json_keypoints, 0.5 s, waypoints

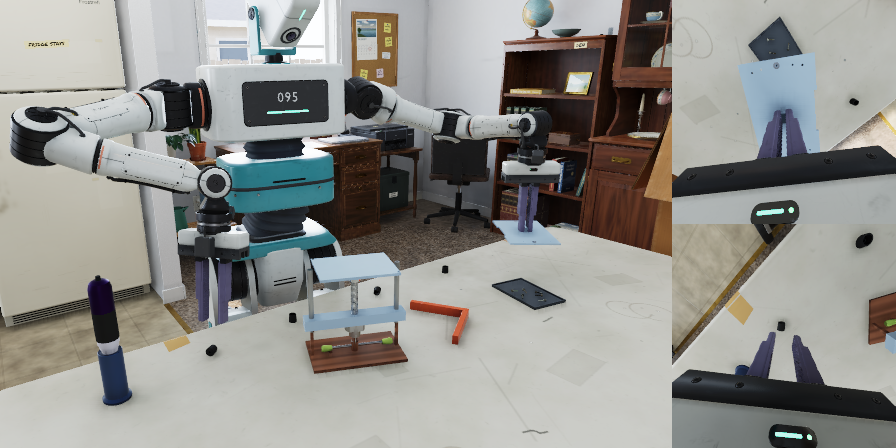R 335 -243 83, 14 -12 -98, 66 75 0, 30. L 338 560 143, 0 0 -100, -49 -87 0, 8. Base. Camera 1258 -416 542, -86 41 -29, 44 90 -2
{"right": {"points": [318.6, -228.3, 200.7, 318.6, -262.0, 82.8, 351.9, -224.2, 82.8]}, "left": {"points": [338.8, 559.4, 263.5, 331.6, 547.9, 143.4, 345.3, 572.0, 143.5]}, "base": [0.0, 0.0, 0.000]}

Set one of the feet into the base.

{"right": {"points": [310.7, -232.5, 166.4, 312.6, -267.0, 48.8, 345.3, -228.7, 48.9]}, "left": {"points": [366.7, 433.7, 315.1, 358.9, 426.5, 195.2, 373.7, 440.2, 195.1]}, "base": [-0.1, 0.0, 0.000]}
